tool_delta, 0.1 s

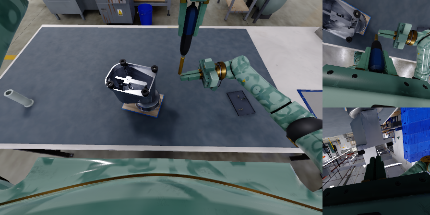R 89 382 340, -99 15 -8, 8 0 -100, 3. L 70 190 328, 0 100 0, 100 0 -1, 28. Base. Head 1 62. Camera 1350, 0 89 46, 100 0 0

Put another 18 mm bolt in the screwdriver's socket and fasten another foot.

R497500510500500500497 L500500499500500500490 B500500500
